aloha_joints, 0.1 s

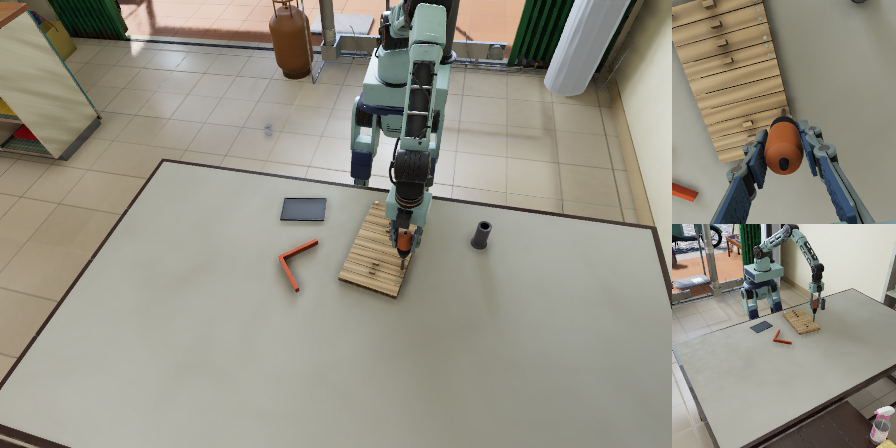R joints -19 50 -14 79 14 53 9, 611 106 163, 0 1 -100, 14 99 1, 37. Torso joints 409. Base. Camera 1201 131 1025, -57 -20 -80, -23 97 -8
[-0.332, 0.875, -0.247, 1.378, 0.243, 0.923, 0.161, 0.27, 0.409, 0.000, 0.000, 0.000]

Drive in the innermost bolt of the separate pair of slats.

[-0.331, 0.865, -0.245, 1.393, 0.246, 0.910, 0.156, 0.20, 0.409, 0.000, 0.000, 0.000]
